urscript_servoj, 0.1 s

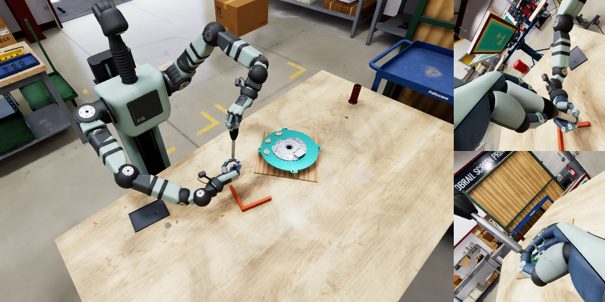R joints 70 8 78 50 -27 -50 4, 528 144 144, -63 76 16, 77 64 0, 0, tips 15 34 91, 16 45 91, 5 38 53, -9 36 47. L joints 147 21 -3 80 -62 -50 -42, 518 168 300, 6 -22 -97, -16 96 -23, 27, tips 12 -19 105, 19 -59 105, 5 -59 106, -9 -37 47. Torso joints 629. Base. Camera 1124 -329 983, -56 41 -72, 65 75 -7
servoj([1.2176, 0.1409, 1.3697, 0.8801, -0.4747, -0.8661, 0.0623]) # right
rq_move(255) # right
set_thumb([0.015, 0.034, 0.091]) # right
set_index([0.016, 0.045, 0.091]) # right
set_middle([0.005, 0.038, 0.053]) # right
set_ring([-0.009, 0.036, 0.047]) # right
servoj([2.5653, 0.3674, -0.0579, 1.3925, -1.0785, -0.8774, -0.7255]) # left
rq_move(170) # left
set_thumb([0.012, -0.019, 0.105]) # left
set_index([0.019, -0.059, 0.105]) # left
set_middle([0.005, -0.059, 0.106]) # left
set_ring([-0.009, -0.037, 0.047]) # left
set_torso([0.629])
set_base([0.000, 0.000, 0.0000])

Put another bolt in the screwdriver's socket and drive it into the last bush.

servoj([1.2187, 0.1415, 1.3692, 0.8827, -0.4753, -0.8646, 0.0623]) # right
rq_move(253) # right
set_thumb([0.016, 0.044, 0.085]) # right
set_index([0.019, 0.034, 0.083]) # right
set_middle([0.005, 0.037, 0.053]) # right
set_ring([-0.008, 0.036, 0.047]) # right
servoj([2.5483, 0.3668, -0.0367, 1.3649, -1.0829, -0.9033, -0.7127]) # left
rq_move(218) # left
set_thumb([0.014, -0.048, 0.094]) # left
set_index([0.017, -0.044, 0.100]) # left
set_middle([0.004, -0.043, 0.100]) # left
set_ring([-0.008, -0.036, 0.047]) # left
set_base([0.000, 0.000, 0.0001])
